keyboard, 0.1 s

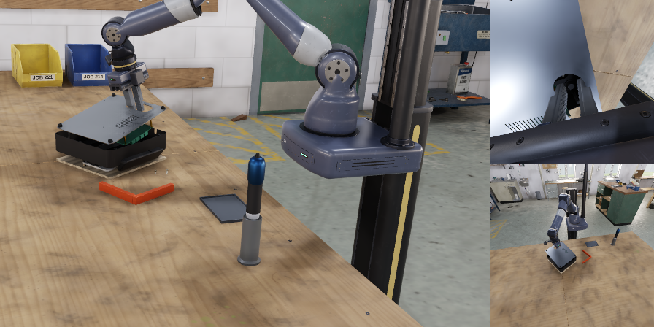R -267 530 1885, 25 96 8, 54 -21 81, 19. Base. Camera 664, 3 33 94, 100 -8 0

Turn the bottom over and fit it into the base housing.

> f2 z17
